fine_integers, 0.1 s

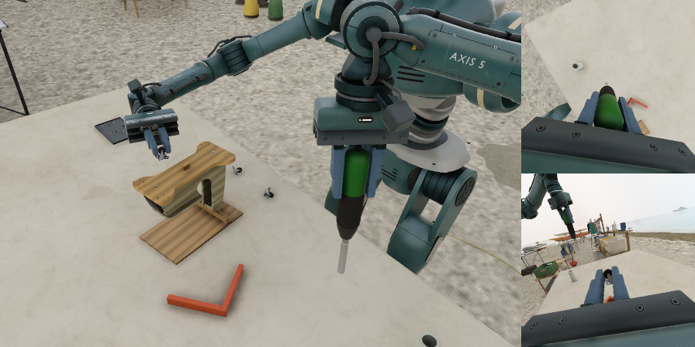R 593 -179 287, 25 97 -1, 97 -25 2, 15. L 510 264 424, 7 12 -99, 82 -58 -1, 34. Base. Camera 895 570 800, -48 -64 -60, -80 60 0
59263,-17937,28713,-13975,-11050,-14058,1463,51006,26395,42413,-27209,-14068,-1869,3361,0,0,0

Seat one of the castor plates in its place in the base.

59247,-17936,28727,-13974,-11039,-14054,21,50962,26388,42559,-27211,-14071,-1870,0,-102,-2149,0
